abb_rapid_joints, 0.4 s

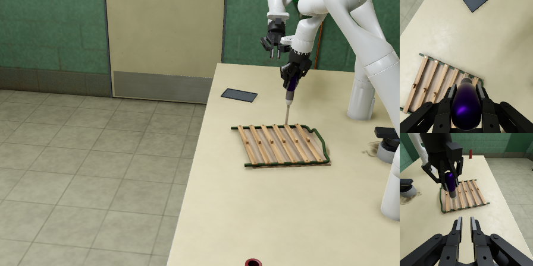R joints -65 43 -48 99 -22 73 121, 437 -338 249, 0 83 -56, 100 0 0, 15. L joints 32 41 -46 81 36 61 -30, 375 -155 204, 12 -16 -98, -80 -60 0, 36. Camera 543 1535 884, 9 -87 -48, -99 -12 3
T_ROB_R: MoveAbsJ [-64.6,43.3,-47.7,98.8,-22.2,73.1,120.8], vmax, fine, tool0;
T_ROB_R: g_MoveTo 15.0;
T_ROB_L: MoveAbsJ [31.9,41.3,-46.3,80.6,36.4,60.5,-30.3], vmax, fine, tool0;
T_ROB_L: g_MoveTo 36.2;

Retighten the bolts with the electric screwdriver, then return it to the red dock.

T_ROB_L: MoveAbsJ [32.0,41.4,-46.0,81.3,36.7,59.7,-30.7], vmax, fine, tool0;
T_ROB_L: g_MoveTo 0.0;
